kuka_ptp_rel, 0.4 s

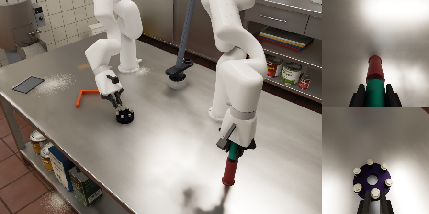R joints -12 12 45 145 101 26 -145, 394 -37 63, 12 70 -70, 99 -16 0, 13. L joints 75 17 -115 134 19 55 -52, 389 576 170, 0 -1 -100, 1 -100 1, 32. Camera 1080 887 861, -59 -55 -59, -68 73 0

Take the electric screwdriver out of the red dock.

R: PTP_REL {A1 0.30, A2 0.78, A3 -0.13, A4 -0.17, A5 0.93, A6 -0.42, A7 -1.21}
R: GRIP(0.0)
L: GRIP(0.0)
